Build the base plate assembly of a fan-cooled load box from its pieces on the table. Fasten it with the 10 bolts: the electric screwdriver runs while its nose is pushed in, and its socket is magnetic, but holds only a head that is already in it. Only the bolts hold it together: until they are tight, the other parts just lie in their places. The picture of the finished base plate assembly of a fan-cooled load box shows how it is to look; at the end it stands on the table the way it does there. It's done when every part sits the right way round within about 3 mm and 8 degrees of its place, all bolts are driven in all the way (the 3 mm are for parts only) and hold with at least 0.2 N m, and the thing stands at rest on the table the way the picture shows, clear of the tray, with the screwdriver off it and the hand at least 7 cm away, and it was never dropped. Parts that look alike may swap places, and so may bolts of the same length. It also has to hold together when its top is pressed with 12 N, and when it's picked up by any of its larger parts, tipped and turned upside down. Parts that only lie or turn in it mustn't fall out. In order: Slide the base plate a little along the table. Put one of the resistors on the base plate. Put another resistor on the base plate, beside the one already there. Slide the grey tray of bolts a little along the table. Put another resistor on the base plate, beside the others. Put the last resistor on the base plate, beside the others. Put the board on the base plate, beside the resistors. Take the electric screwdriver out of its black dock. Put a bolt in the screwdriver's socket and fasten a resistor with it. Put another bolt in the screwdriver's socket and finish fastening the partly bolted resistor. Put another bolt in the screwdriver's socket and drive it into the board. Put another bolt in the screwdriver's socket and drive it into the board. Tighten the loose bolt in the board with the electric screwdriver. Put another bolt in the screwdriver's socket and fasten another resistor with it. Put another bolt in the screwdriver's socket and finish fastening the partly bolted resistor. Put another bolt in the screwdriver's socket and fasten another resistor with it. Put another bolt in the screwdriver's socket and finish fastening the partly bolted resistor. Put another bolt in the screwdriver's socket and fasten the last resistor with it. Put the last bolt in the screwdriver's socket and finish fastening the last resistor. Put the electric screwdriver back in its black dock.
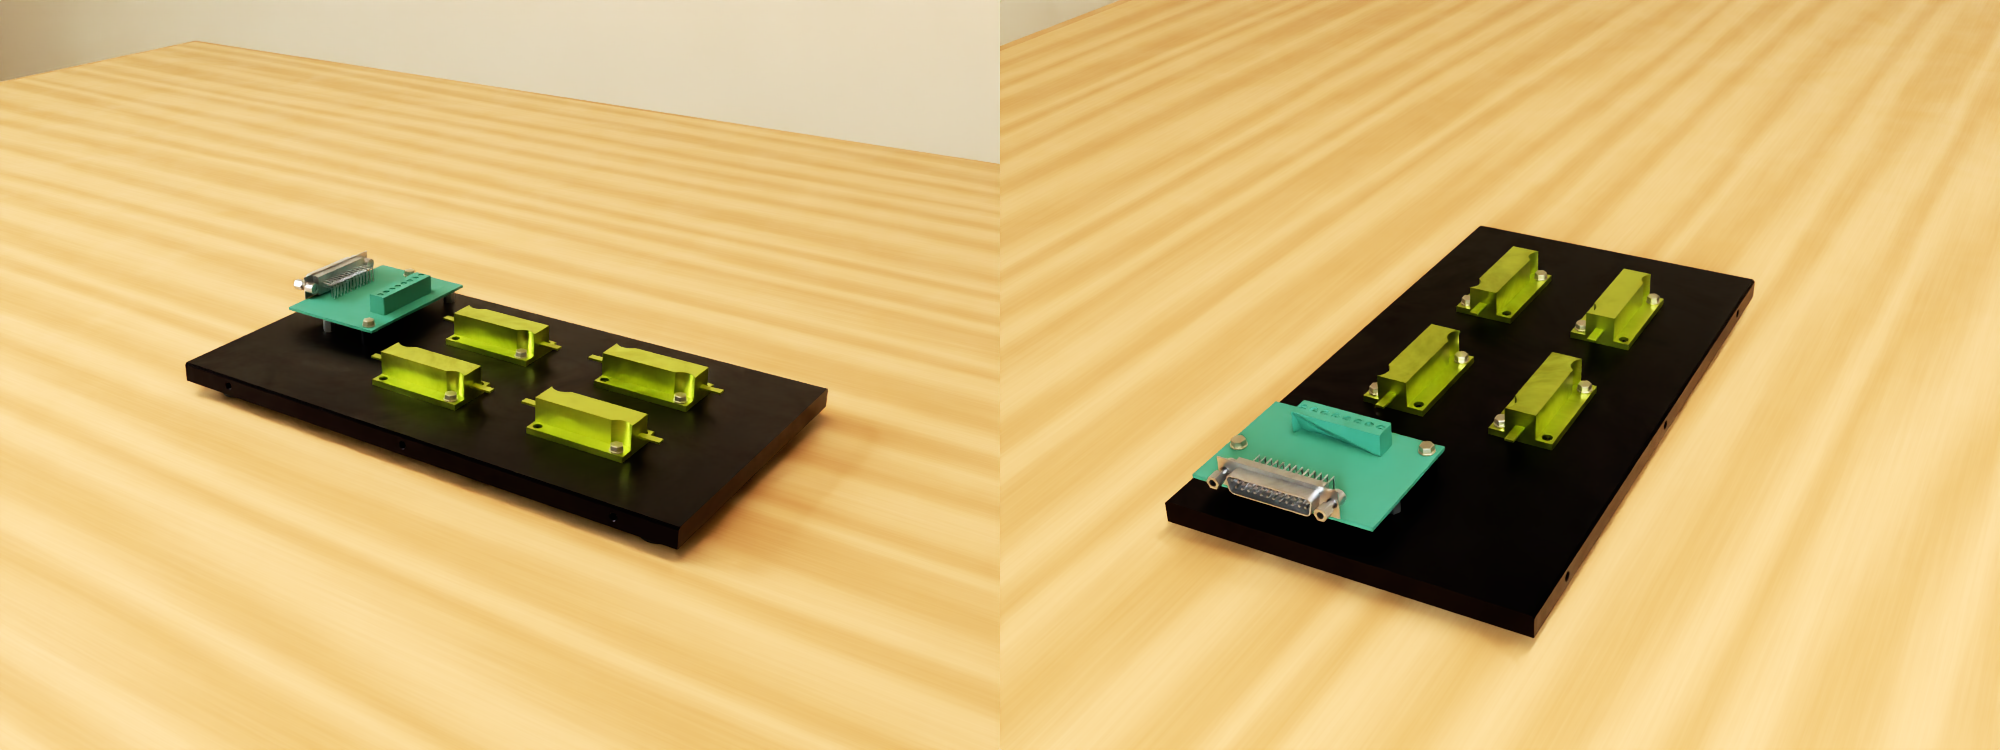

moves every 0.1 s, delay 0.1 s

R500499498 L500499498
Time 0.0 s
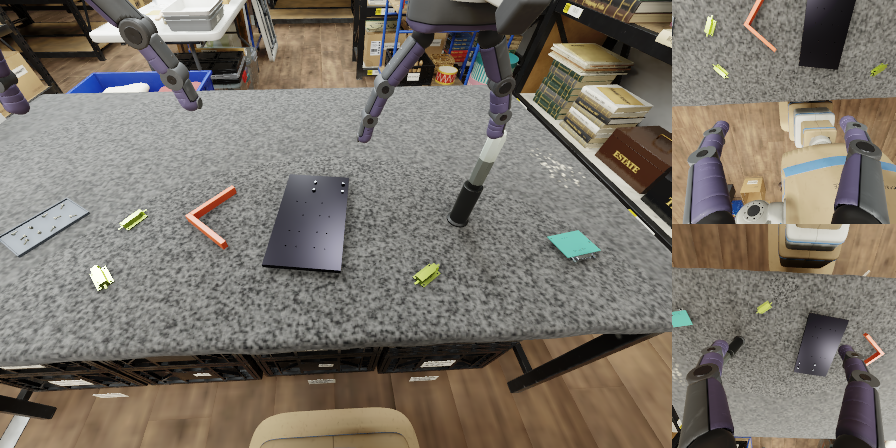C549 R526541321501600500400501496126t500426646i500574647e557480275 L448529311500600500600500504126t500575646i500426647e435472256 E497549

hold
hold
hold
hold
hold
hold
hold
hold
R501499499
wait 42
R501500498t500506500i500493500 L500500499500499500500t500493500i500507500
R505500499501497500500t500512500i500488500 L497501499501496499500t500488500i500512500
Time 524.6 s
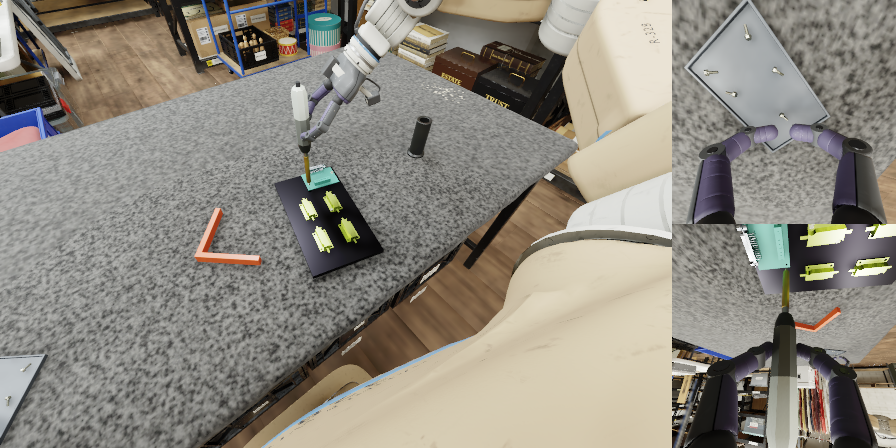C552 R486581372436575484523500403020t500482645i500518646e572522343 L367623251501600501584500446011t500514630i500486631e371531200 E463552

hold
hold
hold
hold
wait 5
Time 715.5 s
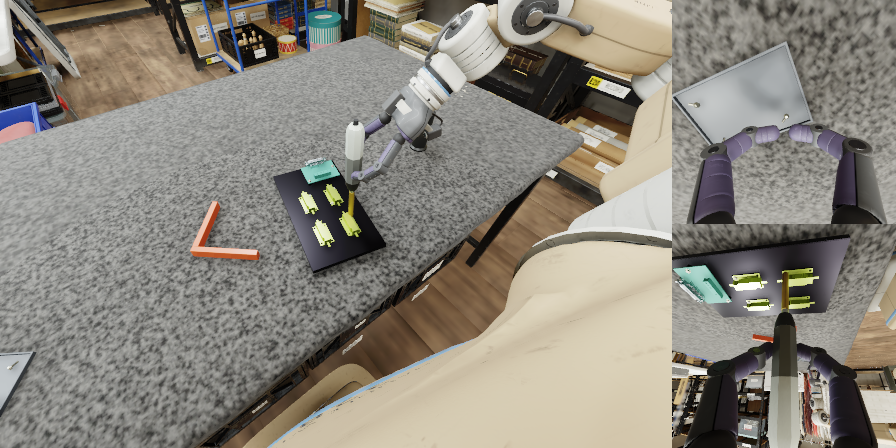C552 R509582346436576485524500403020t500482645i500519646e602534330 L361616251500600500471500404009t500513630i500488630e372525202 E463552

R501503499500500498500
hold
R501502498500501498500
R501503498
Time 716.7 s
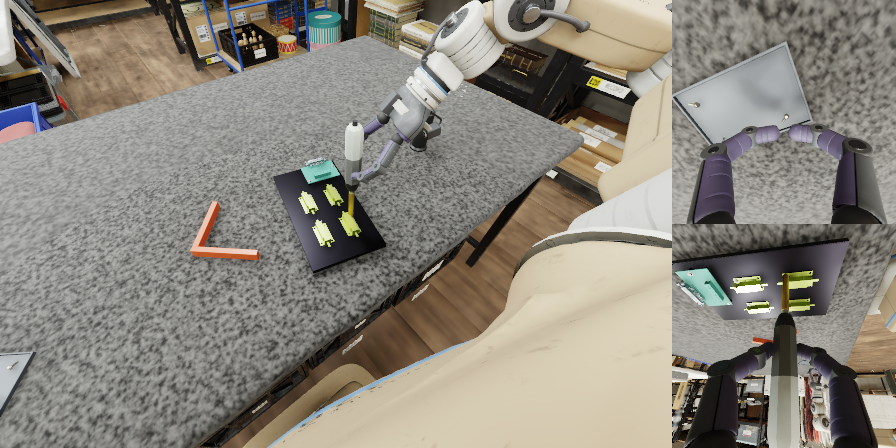C552 R509583346439578486523500403020t500482645i500519645e600533331 L361616251500600500471500404009t500513630i500488630e372525202 E463552

hold
R502503499500500500500
hold
R501503498500500500500
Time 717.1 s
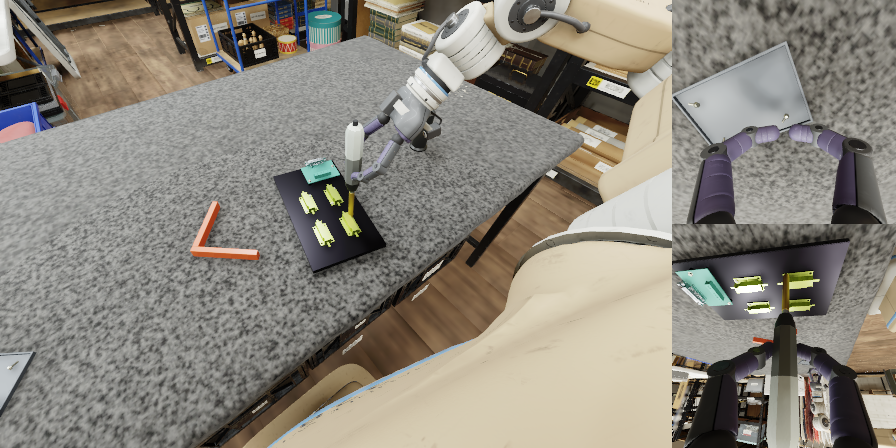C552 R509583346438577486523501403020t500482645i500519645e600533331 L361616251500600500471500404009t500513630i500488630e372525202 E463552

hold
R501503499499500500500
hold
hold
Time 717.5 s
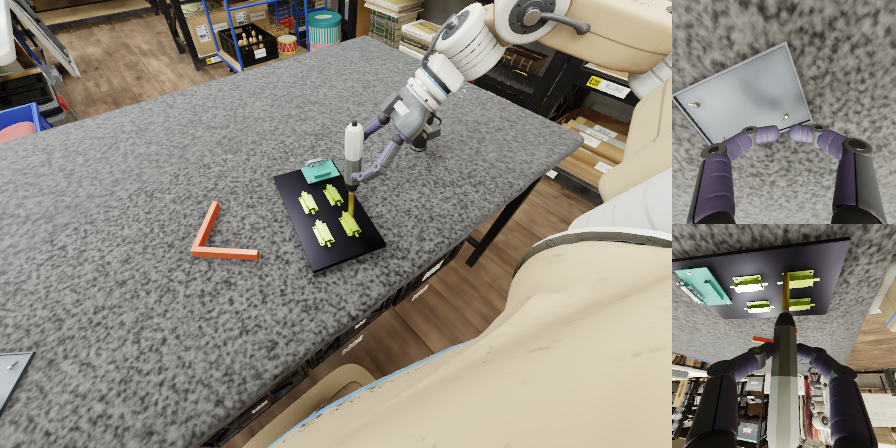C552 R509583346437577485524500403020t500482645i500519645e601533331 L361616251500600500471500404009t500513630i500488630e372525202 E463552

R501504498t500534481i500456472
hold
hold
Ri500455471
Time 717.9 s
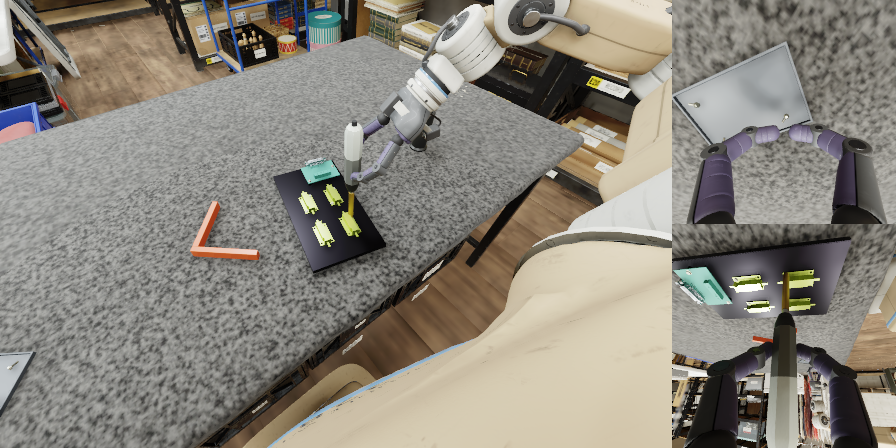C552 R509583346437577485524501403020t500482645i500518645e601533331 L361616251500600500471500404009t500513630i500488630e372525202 E463552

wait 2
Re490535508
R502502499 L501500499500499500500
R504500499i500455472 L501503499500496500500
R501498500t500533481 L501503500500494500500t500501500i500499500
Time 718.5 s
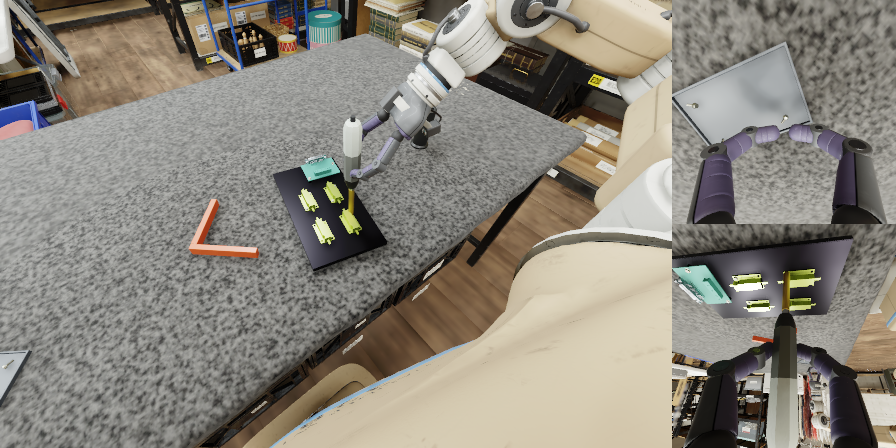C552 R509580346438577485524501403020t500482645i500519645e599537332 L361614251500600500472500404009t500513630i500488630e372524202 E463552

R500495499i500455471 L501507498500493500500
R499491499 L501507498500494500500
R498488499 L501506499500496500500
R499485499 L500503499500497500500
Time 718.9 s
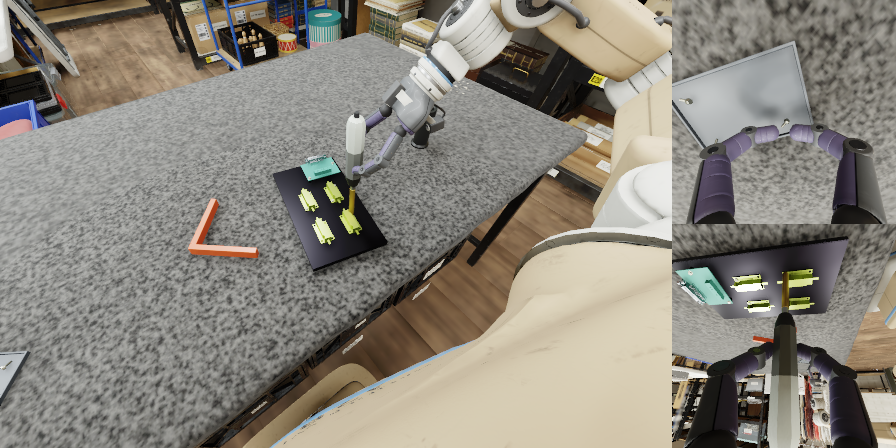C552 R509579345438577485523500403020t500482645i500519646e598539333 L361617251500600500481500402010t500514629i500487630e372526201 E463552

R500488499i500454470e497494502 L500501499
R500492499
hold
hold
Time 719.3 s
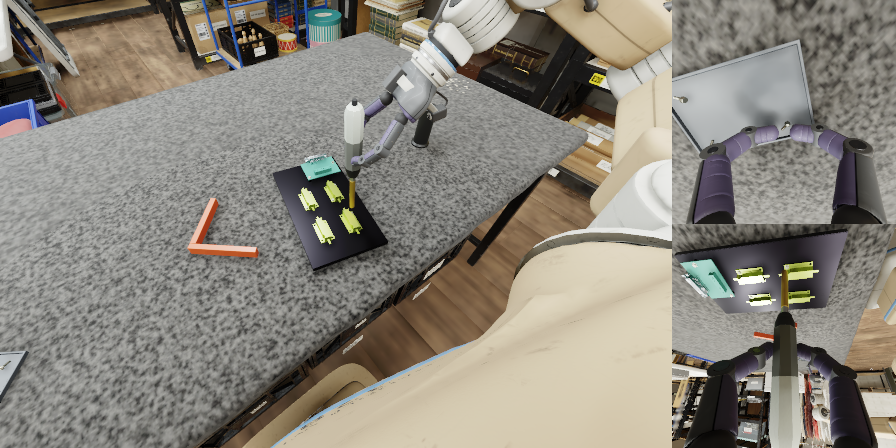C552 R509574346438577485523500403020t500483645i500519646e597536333 L361618251500600500483500401010t500514629i500487630e372526201 E463552

hold
hold
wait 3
L501501498
L501503498
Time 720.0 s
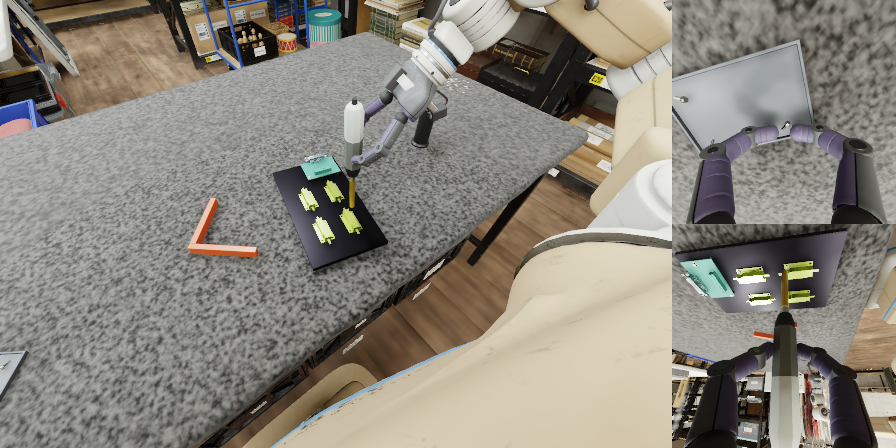C552 R509574346438577485523500403020t500483645i500519646e597536333 L361618251500600500483500401010t500514629i500487630e372526201 E463552

L500503499
L500503499
Rt500533482 L501503499
L500499499t500500501
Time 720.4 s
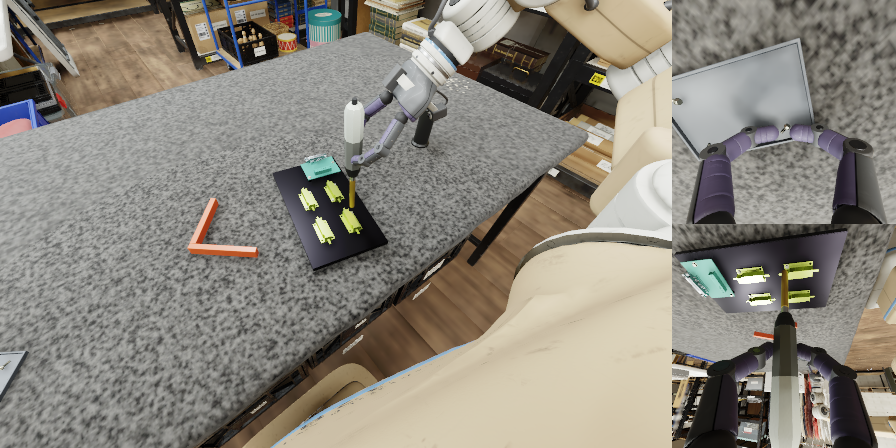C552 R509574346438577485523500403020t500483645i500519646e597536333 L361619250500600500483500401010t500514629i500487630e372527201 E463552

Li500499501
L501499499
L501499499
hold
hold
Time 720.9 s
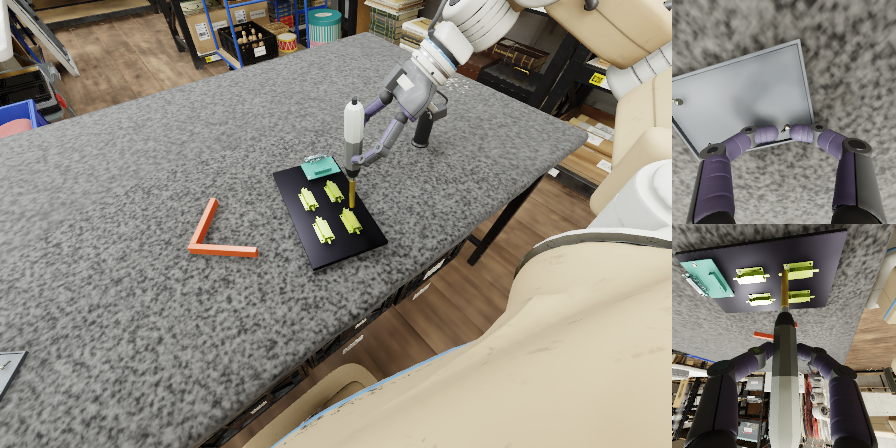C552 R509574346438577485523500403020t500483645i500519646e597536333 L361619250500600500483500401010t500514630i500487630e372527201 E463552

hold
Lt500495500i500505500
hold
L501500499i500505500
Lt500497500i500505500
Lt500497500i500505500
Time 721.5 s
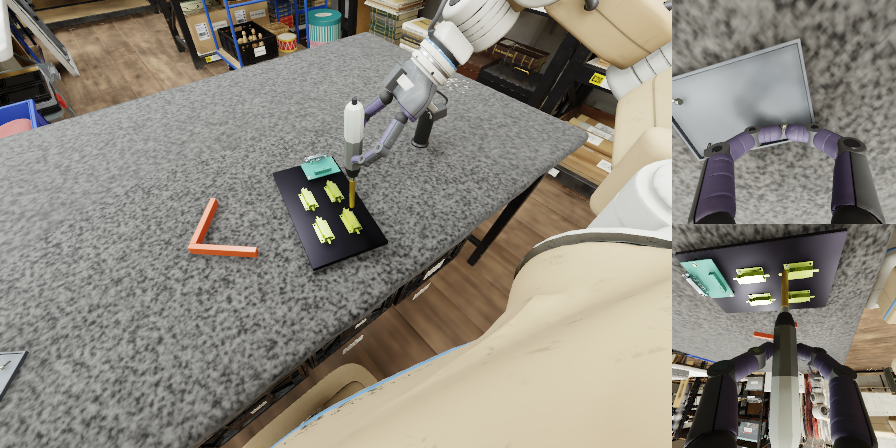C552 R509574346438577485523500403020t500483645i500519646e597536333 L361619250500600500483500401001t500509630i500491630e372527201 E463552

L500500499t500497500
Lt500500499i500502499
Lt500498498i500505497
Lt500497498i500506497
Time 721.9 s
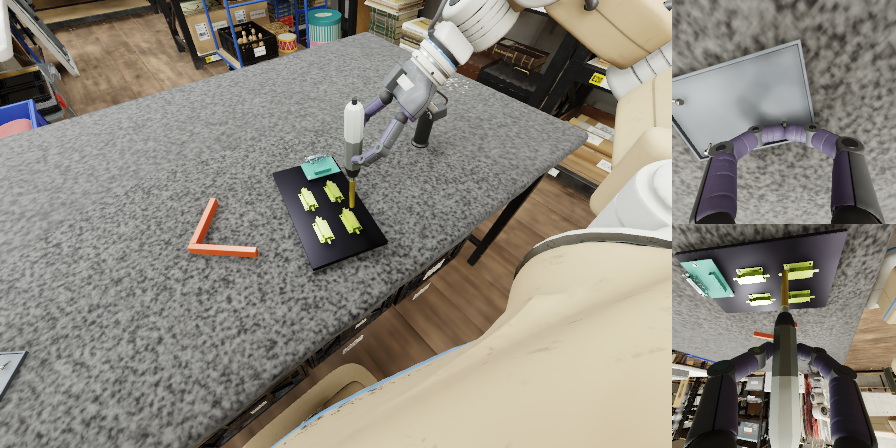C552 R509574346438577485523500403020t500483645i500519646e597536333 L361619251500600500483500401000t500508630i500494630e372527201 E463552

Lt500496498i500507497
Li500507496
Ri500454469 Lt500495497i500508495
Lt500494497i500509495
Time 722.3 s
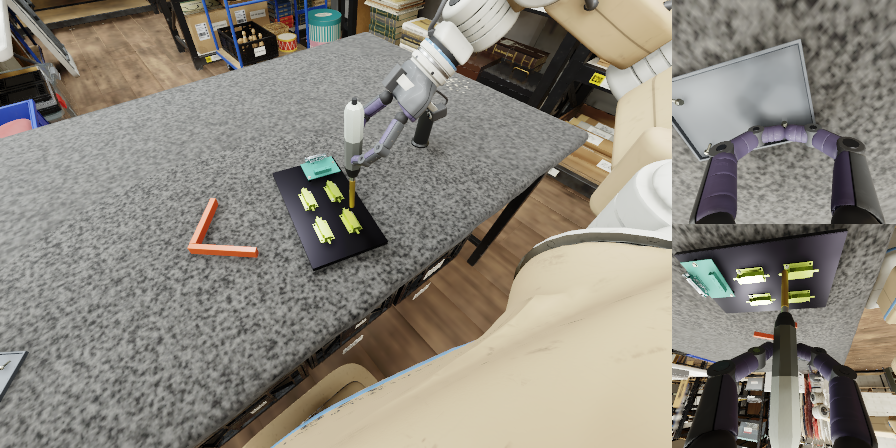C552 R509574346438577485523500403020t500483645i500519646e597536333 L361619251500600500483500401000t500508630i500494630e372527201 E463552

hold
Lt500493496i500510494
Li500511494e497522496
L500498498i500512493
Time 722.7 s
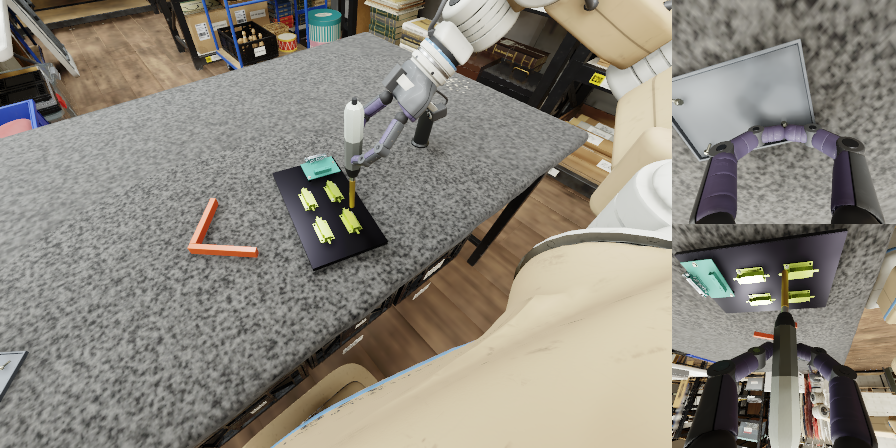C552 R509574346438577485523500403020t500483645i500519646e597536333 L361619251500600500483500401000t500507629i500494630e372527201 E463552

L500496497500500500500
L501490499t500492495i500513492e501491501
L501486498i500513491e502486502
L500484499
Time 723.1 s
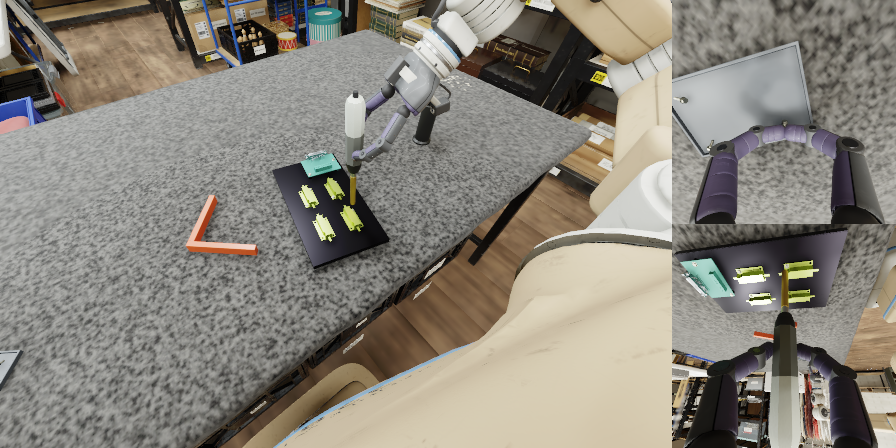C552 R509571345438577485523500403020t500482645i500519646e597536333 L362614250500600501483501401000t500507630i500494630e372528199 E463552

L500487499e503488502
L500492499
L500495498
hold
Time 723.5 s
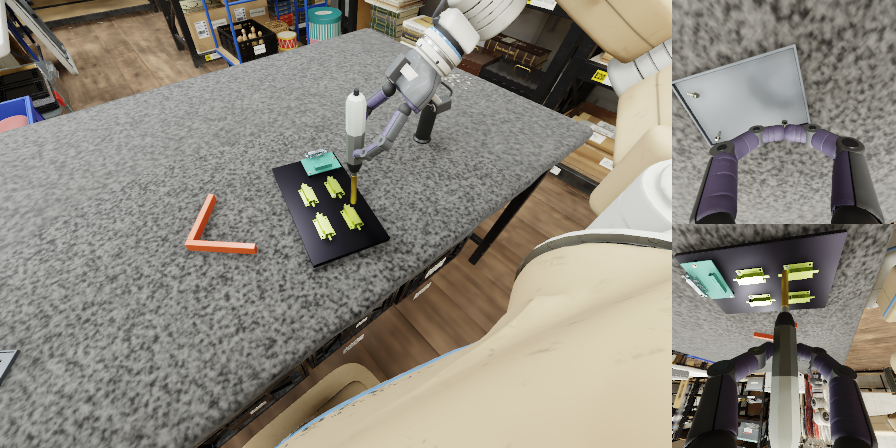C552 R509570345438577485523500403020t500482645i500519646e597535333 L361609250500600501483500401000t500507630i500494630e373522199 E463552

hold
Rt500532482
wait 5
R499497499500501500500 L501498500
R495496499498504499500e494496504 L504498502500499500500
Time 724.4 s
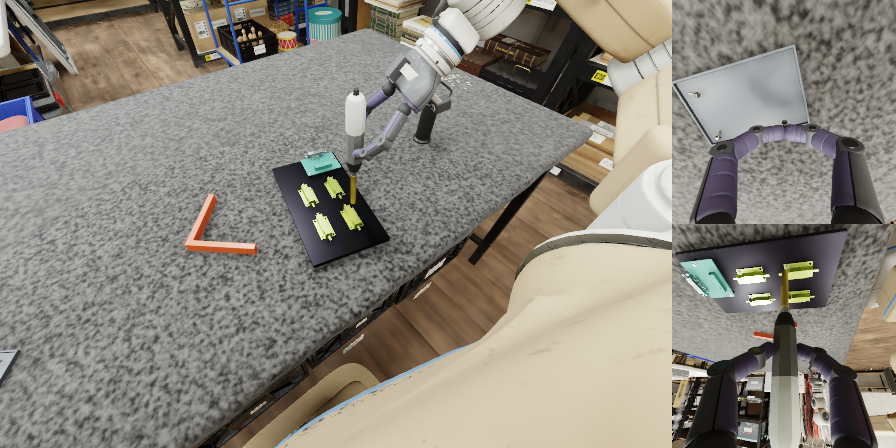C552 R509570345438577485523500403020t500482645i500519646e597535333 L361609250500600500483500401000t500507630i500494630e373522199 E463552

R489494500495507498500 L508498505501497499500
R481493501491513496500e481490511 L514499510501495498500e503495510
R473493501487519494500e473486514 L520500514501492496500
R465491502483526492500e466480515 L527498520501488496500
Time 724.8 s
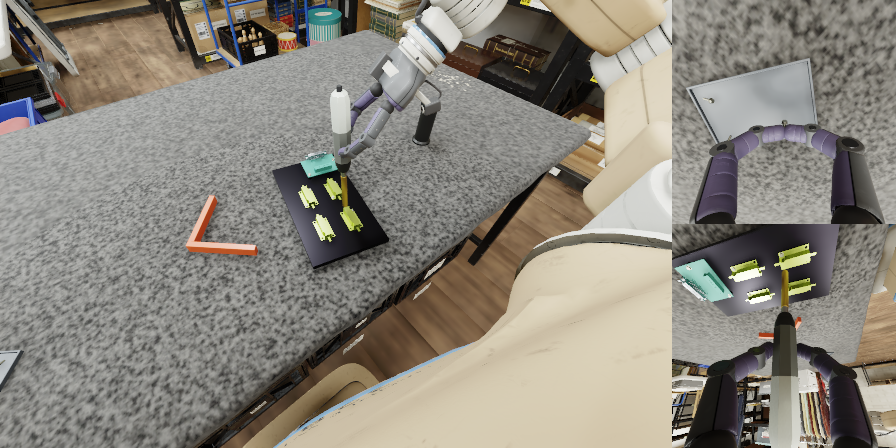C552 R502570346439578486509489401020t500482645i500519646e592534336 L366610253502600501489501401000t500507630i500494630e373521201 E463552

R461494500480530491500e462475513 L533498524502486495500
R461500500478534489500e459476510 L538502526502484494500
R462503499477536489500e458478507 L541500530503483493500
R465510498476537488500 L542501530502482493500
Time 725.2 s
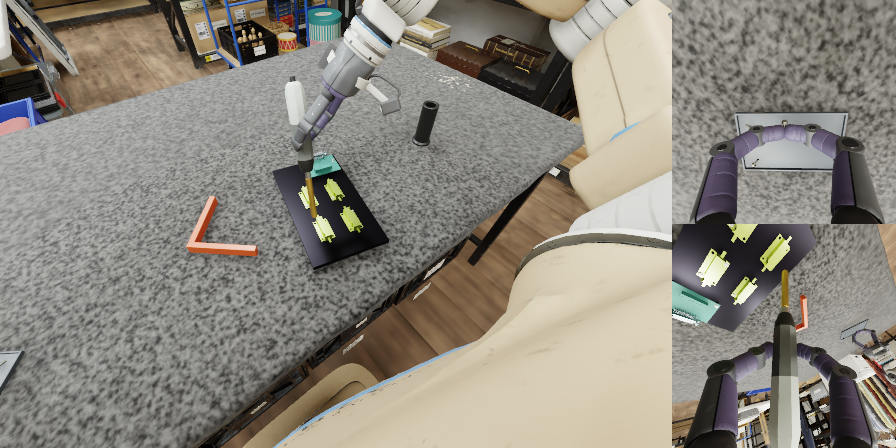C552 R486569346445583487462462416020t500482645i500519646e577524342 L381610264509599504511503401000t500507630i500494630e374521208 E463552

R469511497477537489500e460495506 L541499530502483493500
R472515493476537489500 L542501530502482493500
R476516489476537489500e467500502 L540502530503482493500
R478517484476537489500 L538503528503483493500
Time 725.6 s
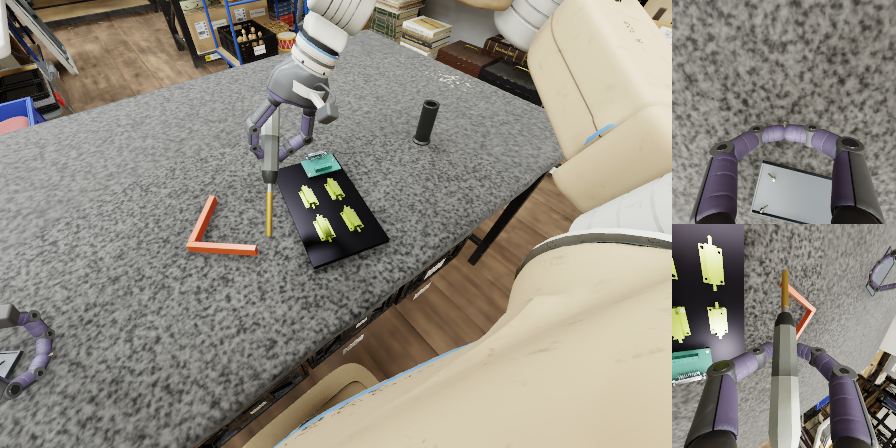C552 R473575344453587484421450464020t500482645i500519646e560522344 L398611278517598510537503407000t500507630i500494630e377526218 E463552

R478516480476538489500 L537504526503485494500
R480517475476537489500 L530506520502487495500
R482516471477535490500e478515500 L523507515502490496500
R482518467478534490500 L516507510501493497500
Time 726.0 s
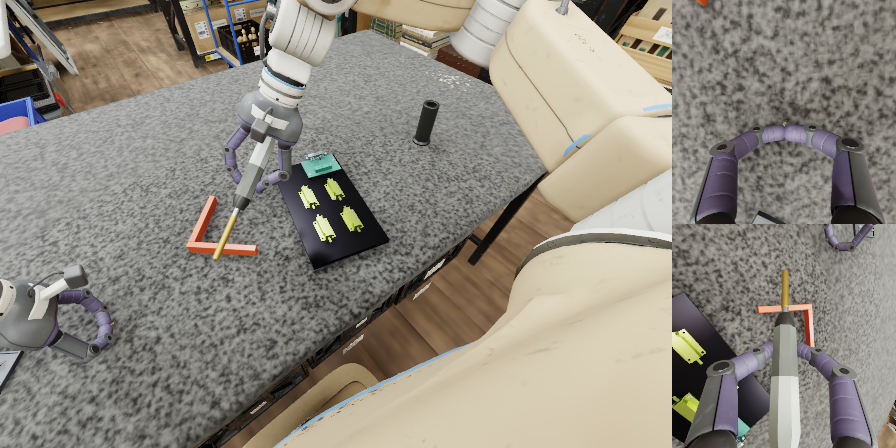C552 R463584336457588478411463528020t500482645i500519646e548526344 L412614288522596517555502417000t500507630i500495630e381531225 E463552

R482520465478533490500 L509506506501496498500t500494497i500510493
R483522466481529491500 L504505502t500497498i500507495
R483521470486522494500 L501503500t500498499i500505497
R484522474489516496500 L500501499
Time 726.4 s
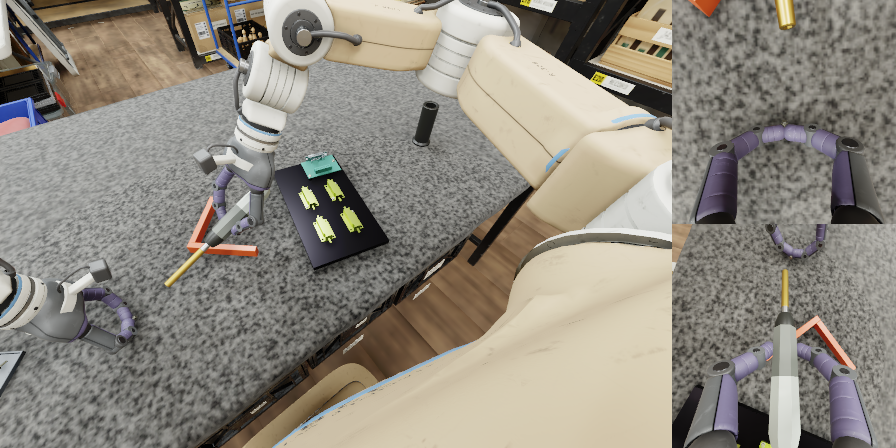C552 R455594322458586471431490571020t500482645i500519646e540535344 L416617291523595519560501420000t500507630i500494631e382535228 E463552

R485521479492511497500 Li500506496
R488516485496506498500 Lt500497498
R491510490 Lt500496498i500507495
R494504495 Lt500496497i500508494
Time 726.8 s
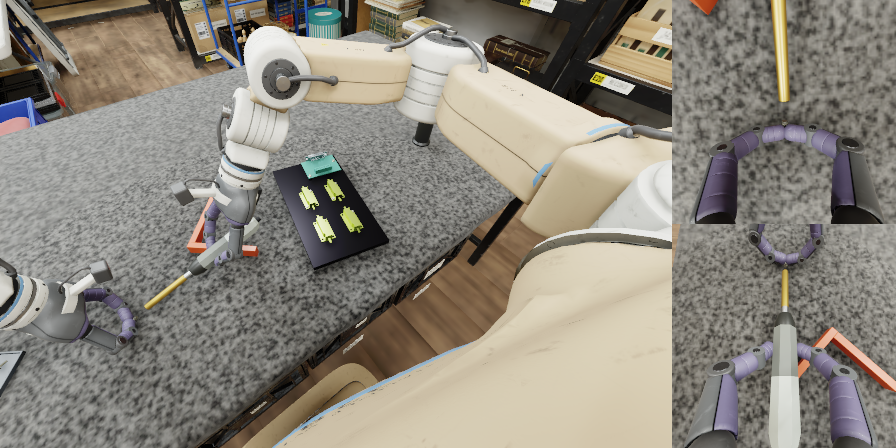C552 R448602314457585469441500581020t500482645i500519646e533543342 L416618291523595519560501420000t500507630i500495631e382535228 E463552

R497502497 Lt500495497i500509494
Lt500494497i500510494
Ri500454468 Lt500497499i500507496
Li500506497
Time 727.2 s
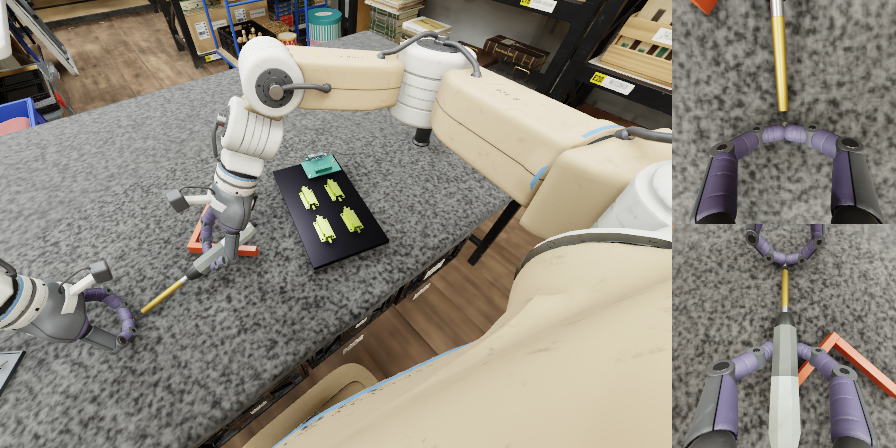C552 R447604314457585469441500581020t500482645i500519646e531544341 L416618291523595519560501420000t500507630i500495631e382535228 E463552

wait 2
Rt500532483
L501500499
hold
L501500499i500506496
L501501499
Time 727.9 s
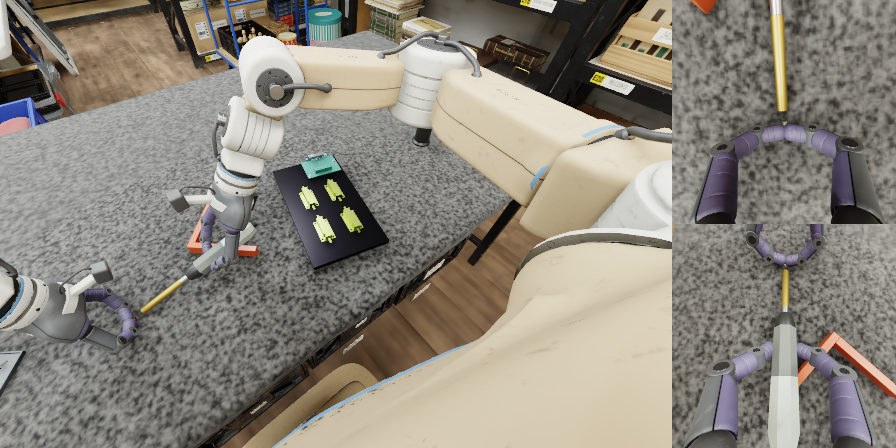C552 R447604314457585469441500581020t500482645i500519646e531544341 L416618291523595519560501420000t500507630i500495631e382535228 E463552

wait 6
Le500517500
Lt500498499
L500500499
hold
